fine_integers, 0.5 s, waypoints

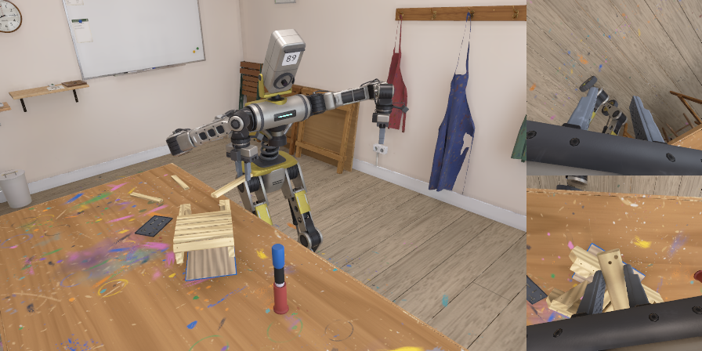R 359 -353 282, 0 0 -100, 92 39 0, 27. L 399 309 283, 0 0 -100, 65 -76 0, 46. Base. Camera 1501 -911 868, -79 44 -42, 51 86 -6
35949,-35257,28161,17396,26113,-47,2713,39882,30860,28269,29439,10857,-50,4589,0,0,0

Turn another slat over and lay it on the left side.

34046,-37017,28157,18047,25666,-28,0,41431,28789,28260,29730,10056,-84,4589,2968,-402,-2324
